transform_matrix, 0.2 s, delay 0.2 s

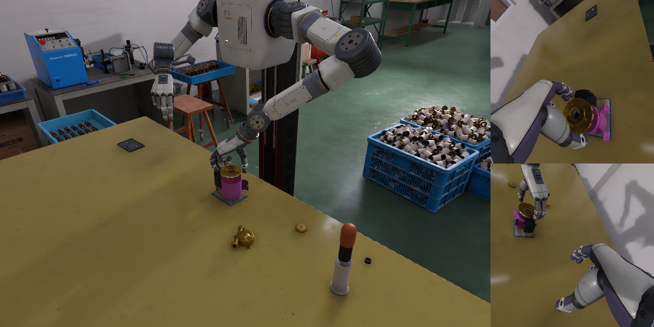R 421 -59 242, 0 0 -100, 65 76 0, 85, tips 15 -3 125, 24 97 125, 6 97 125, -10 40 66, -21 39 59. L 396 245 118, 1 2 -100, -55 84 1, 80, tips 15 1 124, 24 -94 125, 6 -94 125, -10 -40 66, -21 -39 59. Base. Camera 1026 1012 712, -58 -64 -50, -73 68 -2
right matrix: -0.764 0.646 0.004 0.421 0.646 0.764 0.000 -0.059 -0.004 0.003 -1.000 0.242; gripper: 0.085; thumb: 0.015 -0.003 0.125; index: 0.024 0.097 0.125; middle: 0.006 0.097 0.125; ring: -0.010 0.040 0.066; little: -0.021 0.039 0.059
left matrix: -0.835 -0.550 0.012 0.396 -0.550 0.835 0.015 0.245 -0.019 0.006 -1.000 0.118; gripper: 0.080; thumb: 0.015 0.001 0.124; index: 0.024 -0.094 0.125; middle: 0.006 -0.094 0.125; ring: -0.010 -0.040 0.066; little: -0.021 -0.039 0.059
base: 0.000 0.000 0.000

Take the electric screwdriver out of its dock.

left matrix: -0.835 -0.550 0.013 0.397 -0.550 0.835 0.015 0.245 -0.019 0.006 -1.000 0.141; gripper: 0.079; thumb: 0.015 0.000 0.124; ring: -0.010 -0.041 0.065
